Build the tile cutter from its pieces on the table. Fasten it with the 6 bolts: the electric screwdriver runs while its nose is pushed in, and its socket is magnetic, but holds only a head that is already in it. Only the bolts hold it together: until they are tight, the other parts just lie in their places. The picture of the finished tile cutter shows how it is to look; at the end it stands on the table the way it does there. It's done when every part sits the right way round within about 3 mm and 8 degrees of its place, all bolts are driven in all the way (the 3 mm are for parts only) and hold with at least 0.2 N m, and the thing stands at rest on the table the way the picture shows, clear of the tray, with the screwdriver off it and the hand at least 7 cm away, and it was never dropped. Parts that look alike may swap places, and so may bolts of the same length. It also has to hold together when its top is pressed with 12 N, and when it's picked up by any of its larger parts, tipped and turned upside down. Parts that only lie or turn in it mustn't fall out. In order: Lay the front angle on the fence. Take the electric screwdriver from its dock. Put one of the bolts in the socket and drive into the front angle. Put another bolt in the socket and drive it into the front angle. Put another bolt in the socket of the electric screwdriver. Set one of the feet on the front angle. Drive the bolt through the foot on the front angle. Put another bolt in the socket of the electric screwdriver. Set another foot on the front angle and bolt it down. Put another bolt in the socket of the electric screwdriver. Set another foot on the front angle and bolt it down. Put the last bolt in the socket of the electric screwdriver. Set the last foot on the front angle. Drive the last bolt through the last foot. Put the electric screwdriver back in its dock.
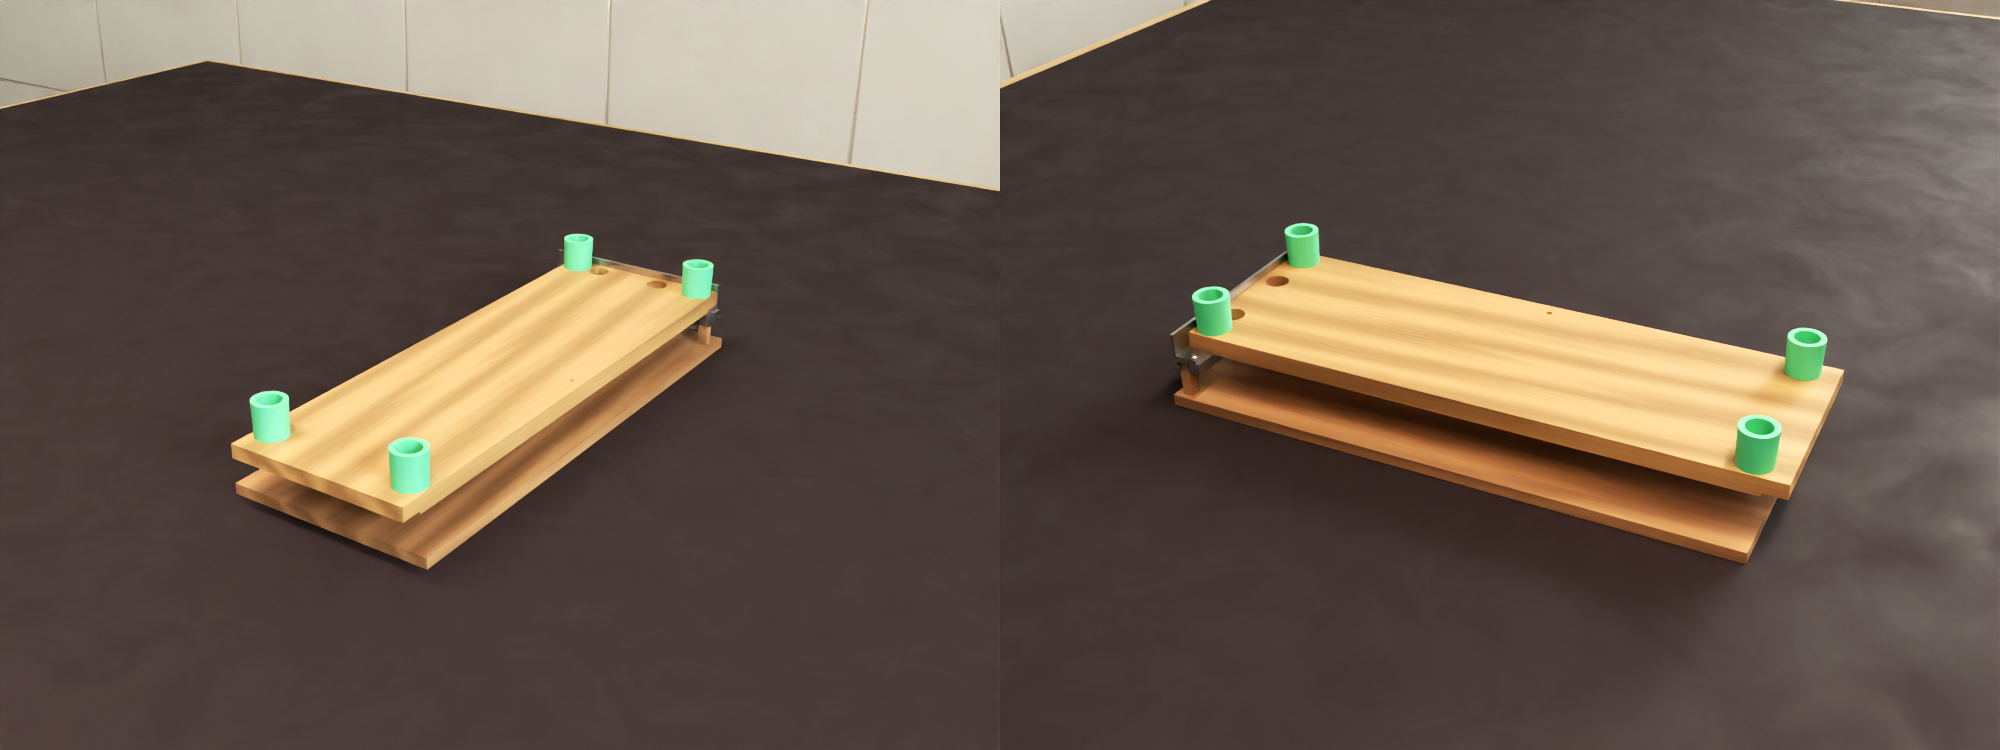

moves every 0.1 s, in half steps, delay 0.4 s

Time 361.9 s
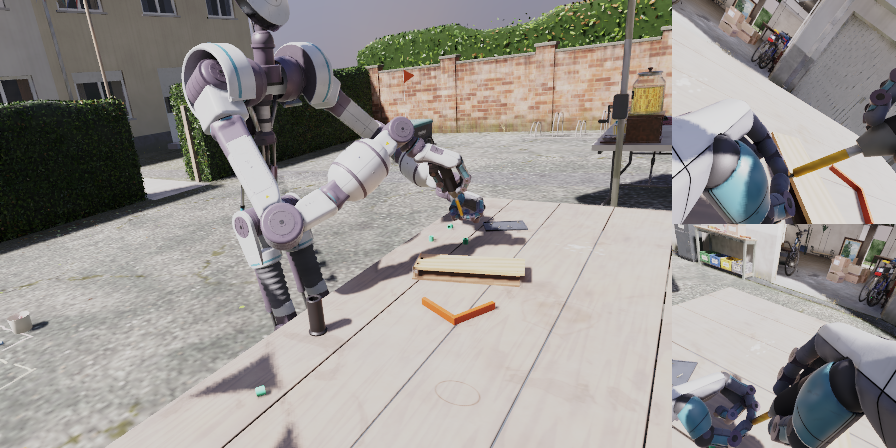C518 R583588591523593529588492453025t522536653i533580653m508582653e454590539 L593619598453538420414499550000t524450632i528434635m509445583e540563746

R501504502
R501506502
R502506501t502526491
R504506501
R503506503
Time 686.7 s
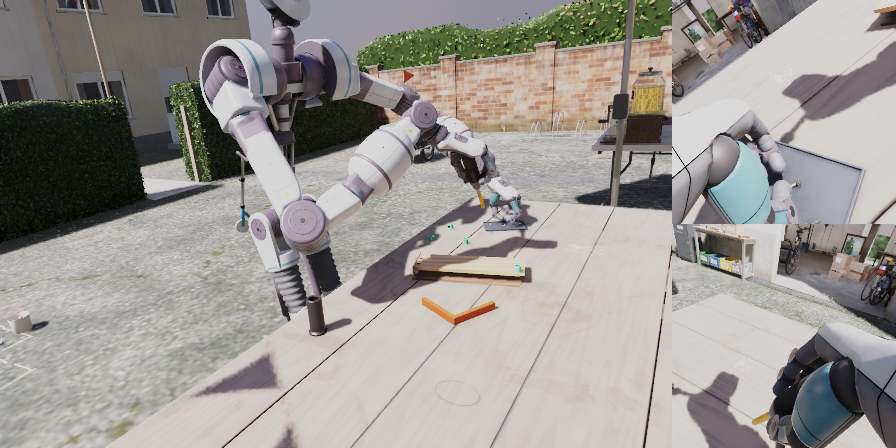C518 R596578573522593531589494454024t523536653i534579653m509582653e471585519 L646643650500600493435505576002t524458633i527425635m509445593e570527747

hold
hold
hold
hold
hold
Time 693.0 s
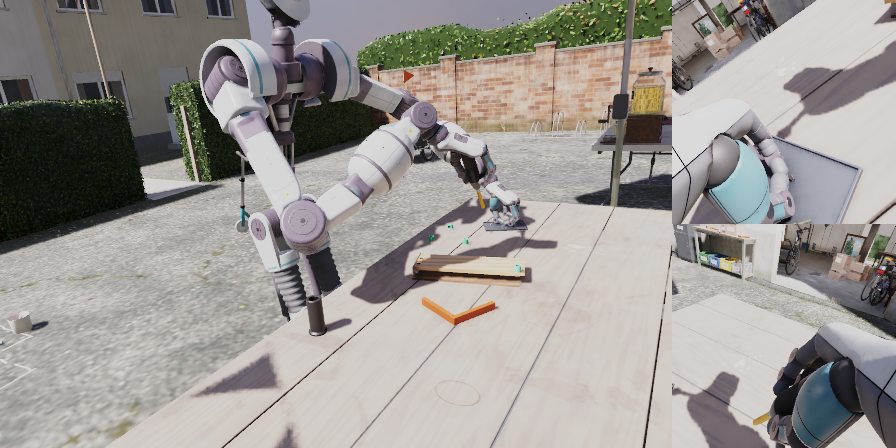C518 R596578574522593531589494454024t523536653i533579653m508582653e471586519 L646646650500600493432505573000t524449632i528434635m509444578e568531747

hold
hold
hold
hold
hold
hold
hold
Rt501526492
hold
hold
hold
Rt502526491
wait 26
Ri499490497
hold
hold
hold
hold
hold
hold
L500500500
Rt502526491 L501492502t500499500i500502498m500501503
L503482503t500501501i500500499m500502509
L507476506502498501500t500506501i499494500m499500510
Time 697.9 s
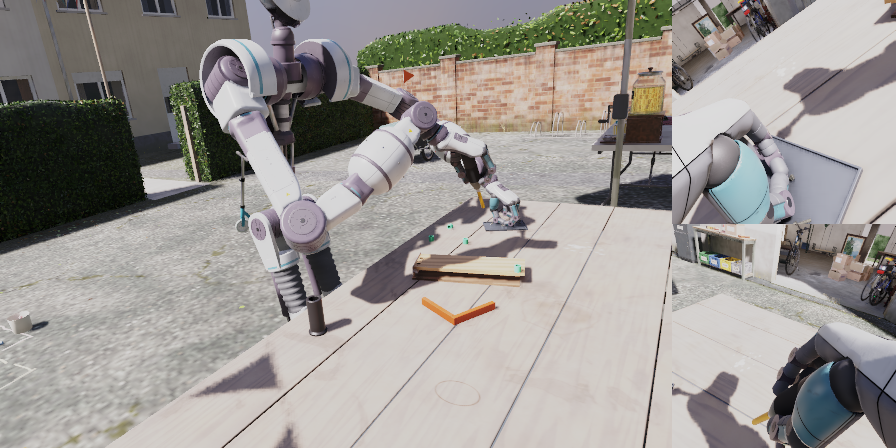C518 R596578574522593531589494454024t523536653i534579653m509583653e471586519 L646646650500600493432505573000t524449632i528434635m509444578e568531747

L509478506502496501500t500508501i499493500m499502510
L509486505500496500500m500500506
L503494503m500501504
Lm500499502
hold
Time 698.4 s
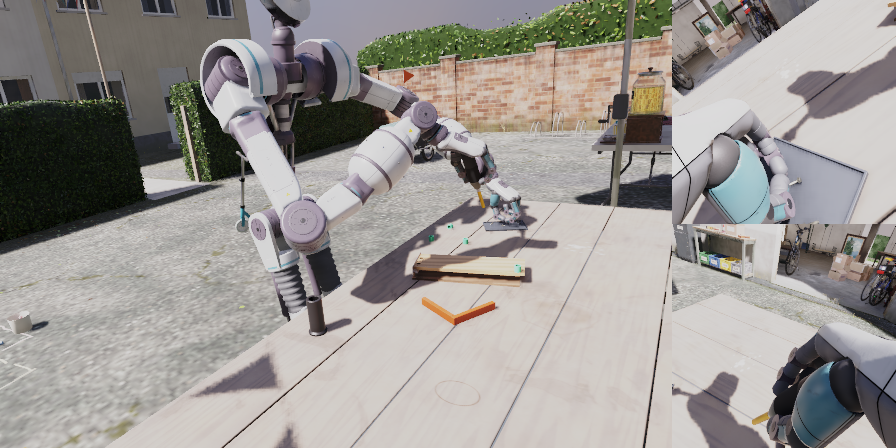C518 R596578574522593531589494454024t523536653i534579653m509582653e471586519 L647642651500600494431504573000t524452633i527431635m509445587e568529748

hold
hold
hold
hold
hold
hold
Rt502526491
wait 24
Ri498490497
Rm499486494
hold
Rt503526491
hold
Rt502526491
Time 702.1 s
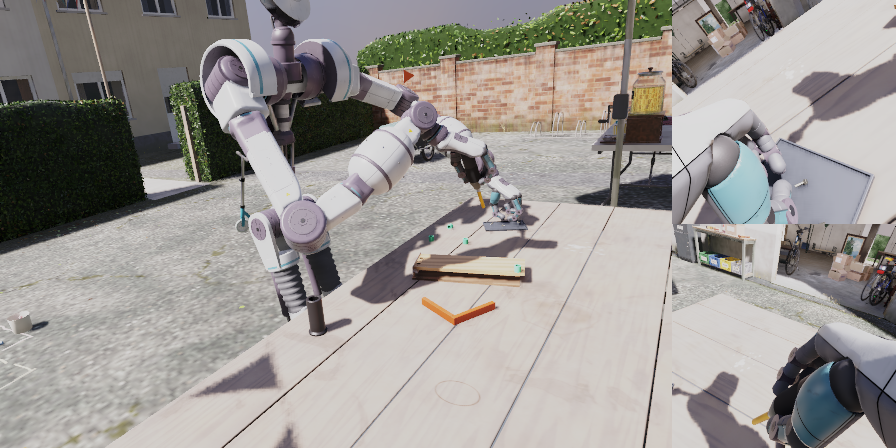C518 R596578574522593531589494454024t524536653i534579653m509582653e471586519 L647641651500600494430504572001t524458633i527426635m508445593e568528748

hold
hold
hold
hold
hold
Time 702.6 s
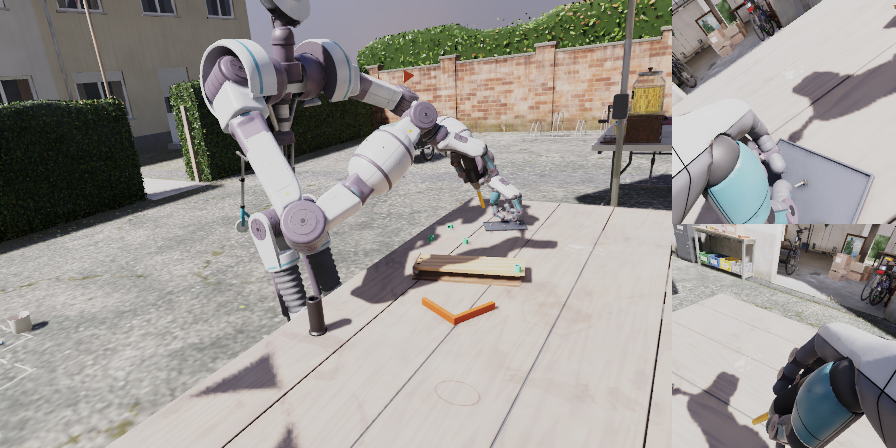C518 R596578574522593531589494454024t524536653i534580653m508582653e471586519 L647641651500600494430504572001t524458633i527426635m508445593e568528748

hold
hold
hold
hold
Rm500487495
Rt501526491
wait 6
Rt500525491
hold
hold
hold
hold
L493506496500496500500
L488514491500490500500
L489520493500490500500
L495518496
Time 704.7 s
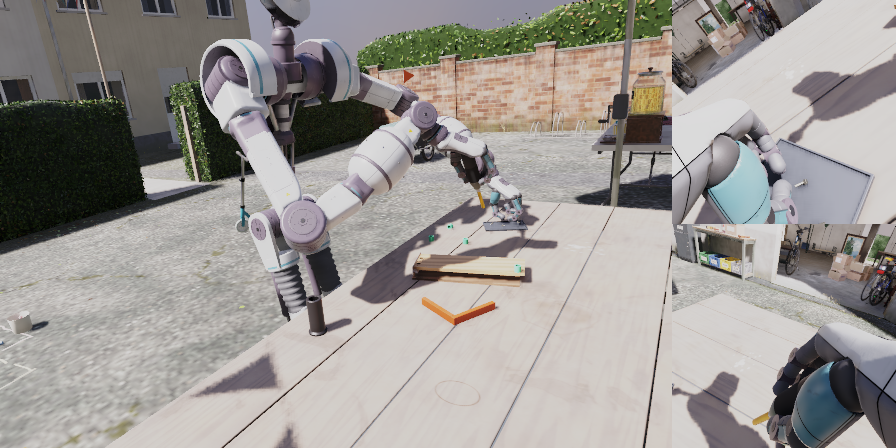C518 R596578574522593531589494454024t523536653i534580653m508582653e471586519 L647641651500600494430504572001t524458633i527426635m508445593e568528748

L497512497500498500500
hold
L500500500
hold
hold
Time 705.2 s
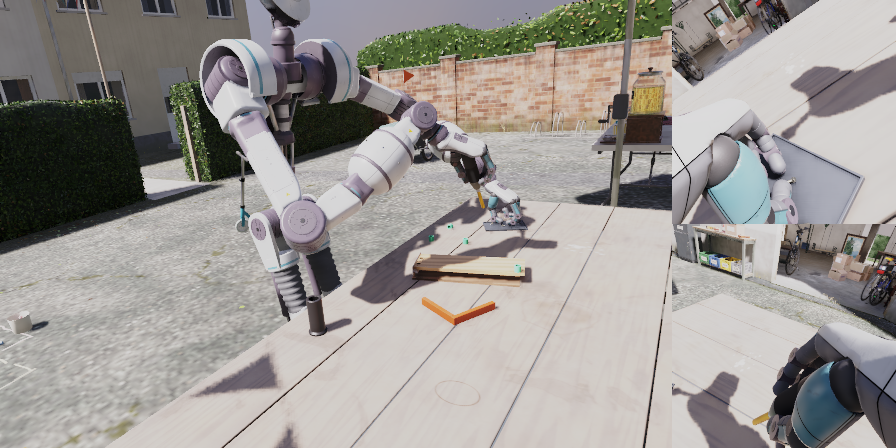C518 R596578574522593531589494454024t523536653i534580653m508582653e471586519 L645645650500600494426504568001t524458633i527426635m508445593e566532748

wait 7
L500502500
hold
L500502500
L500502500t500497500i500503500
Lt500498499i500502499m500500499
Lt501496498i501504498m500500497
L500500500t501495498i501505498m500501496
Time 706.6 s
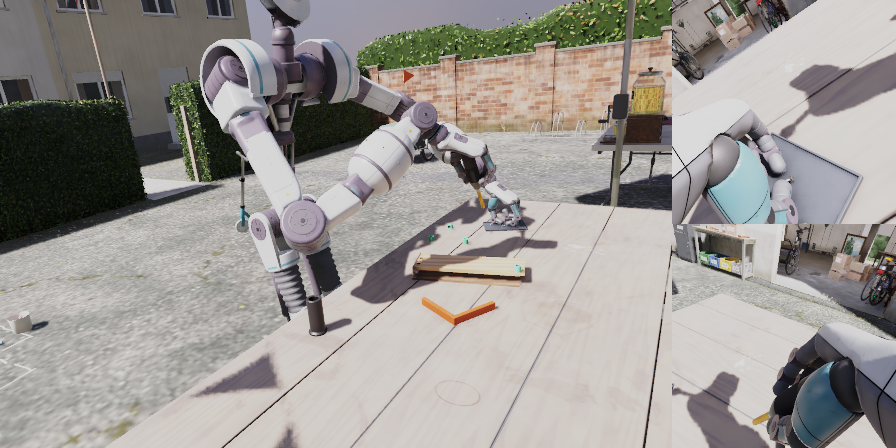C518 R596578574522593531589494454024t523536653i534580653m508582653e471586519 L645646650500600494426504567001t524458633i527426635m508445593e566533748

L500502500m500500496
Li500502499m500500496
Ri498489497 L500502500t500498500i500502500m500500496
L500502500t499503502i499497502m500500503
L498504499t499501502i500500502m500500506
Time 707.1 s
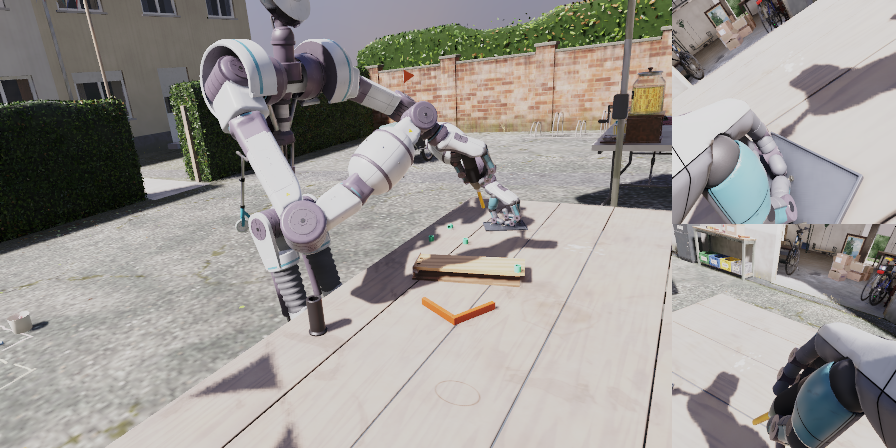C518 R596578574522593531589494454024t523536653i534580653m508582653e471586519 L645646650500600494426504567000t525453631i528431634m508446590e566534747

Li500499501
Lt500498499i500502499m500500501
Lt500496499i500504499m500500496
Li501504498
Lm500500496
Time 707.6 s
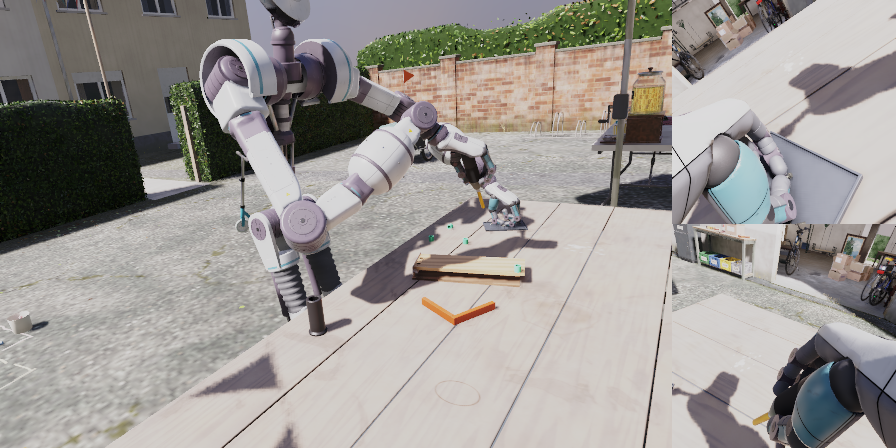C518 R596578574522593531589494454024t523536653i533579653m508582653e471586519 L645646650500600494426504567000t524452632i528432635m509446591e566534747

Lt500499500i500501500m500500496
Lm500500496
Lm500500496
Lt501499500
Lm500500499
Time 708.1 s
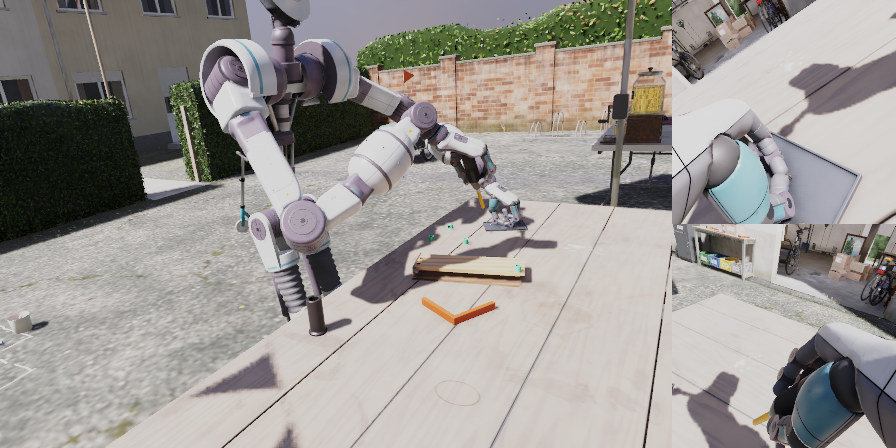C518 R596578574522593531589494454024t523536653i533579653m508582653e471586519 L645647650500600494426504567000t524450632i528433634m509446587e566534747

hold
hold
Lm500500501e492510500
hold
Li500502499
hold
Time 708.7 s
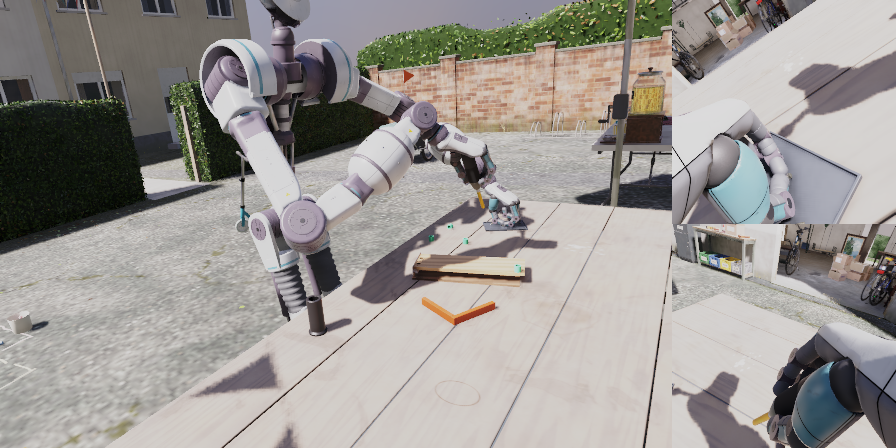C518 R596578574522593531589494454024t523536653i533579653m508582653e471586519 L645646650500600494426504567000t524450632i528433634m509446583e566534747

hold
hold
hold
hold
Rm501487495
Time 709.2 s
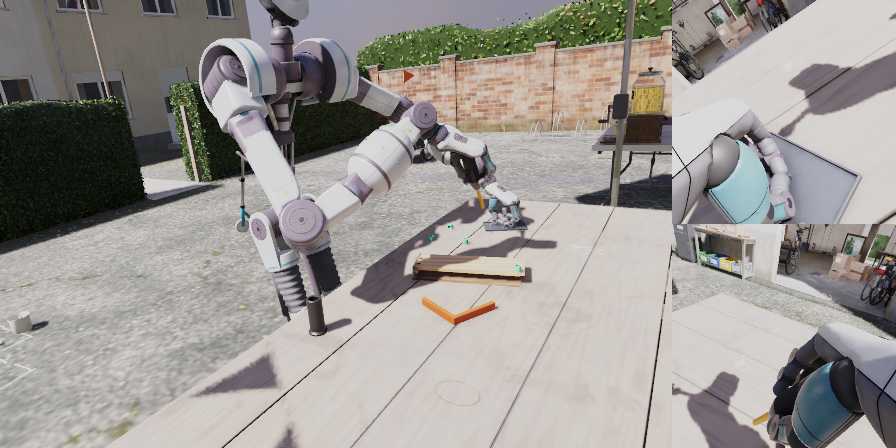C518 R596578574522593531589494454024t523536653i533579653m508582653e470585519 L645646650500600494426504567000t524450632i528433634m509446584e565535747

Rt500526492
hold
hold
Rt501526491
hold
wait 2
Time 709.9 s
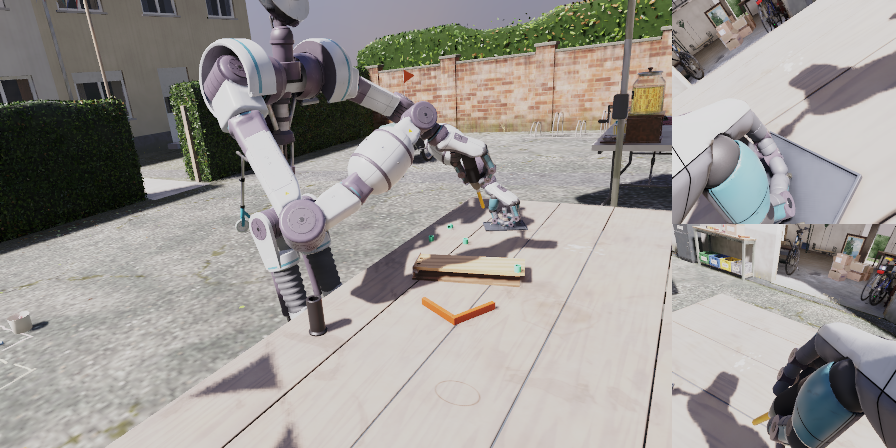C518 R596578574522593531589494454025t523536653i533579653m509582653e471585519 L645646650500600494426504567000t524450632i528433634m509446584e565535747

hold
hold
Rt502526491
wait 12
Rt503526491
hold
hold
Rt502526491
hold
hold
hold
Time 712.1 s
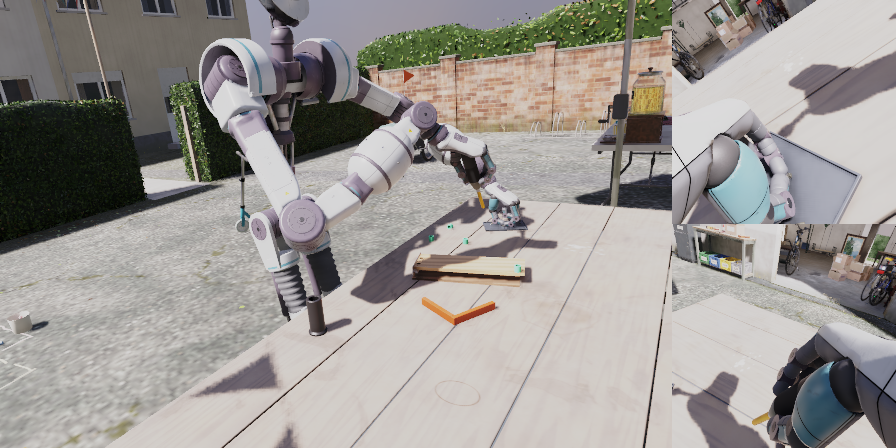C518 R596578574522593531589494454024t523536653i534579653m509582653e471585519 L645646650500600494426504567000t524450632i528433634m509446584e565535747

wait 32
Rt503526491
hold
hold
Rt502526491
hold
hold
hold
hold
hold
hold
hold
Li500501499
Lt500501500i500499500
hold
Li500499500
Lt500502500i500498500
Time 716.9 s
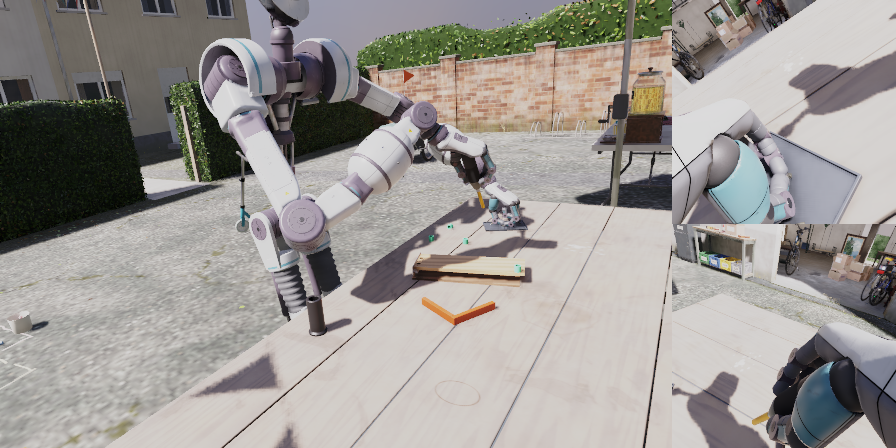C518 R596578574522593531589494454024t524536653i534579653m509582653e471585519 L645646650500600494426504567000t524450632i528433634m509446584e565535747

Lt500501500i500499500
Lt500504501i499496501
L502500501t500504501
L502498501t500505501i499496501
hold
